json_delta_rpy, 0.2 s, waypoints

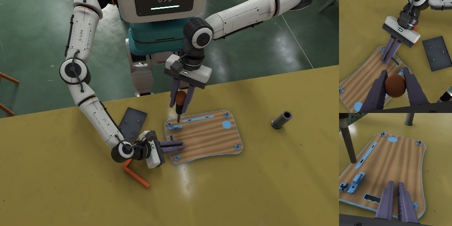R 556 -6 27, -14 80 -58, 99 17 0, 9. L 476 -5 227, 29 -20 -94, -58 -82 0, 35. Base. Camera 806 -93 871, -43 7 -90, 16 99 0

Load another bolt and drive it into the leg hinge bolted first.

{"right": {"position": {"x": -1.3, "y": -1.4, "z": 7.1}, "rotation": {"roll": -0.5, "pitch": -0.2, "yaw": 0.3}, "grip": 0.08}, "left": {"position": {"x": -9.3, "y": -21.1, "z": 29.9}, "rotation": {"roll": 0.0, "pitch": -0.1, "yaw": 0.0}, "grip": 0.19}, "base": {"forward": 0.0, "left": 0.1, "turn_left": 0.0}}
